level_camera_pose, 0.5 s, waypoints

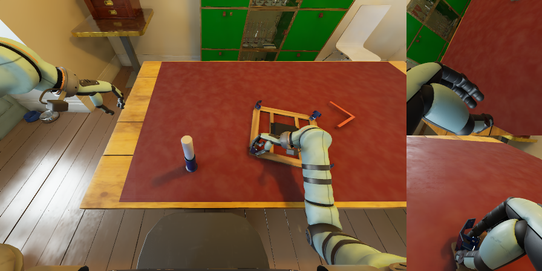R 219 518 267, -44 86 -25, -50 0 87, 10, tips 13 23 104, 13 52 105, 6 38 53. L -274 309 303, 0 100 0, -57 0 -82, 19, tips 13 -23 105, 18 -55 105, 4 -56 105. Base. Head 0 46. Camera 540, 0 84 55, 100 0 0
R555629317456586475450500587010t500500500i500500500m500500500 L432577326500600500443500418019t500500500i500500500m500500500 B500500500 E500500

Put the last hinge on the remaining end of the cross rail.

R555630317456586475450500587015t500497500i500504500 E499500
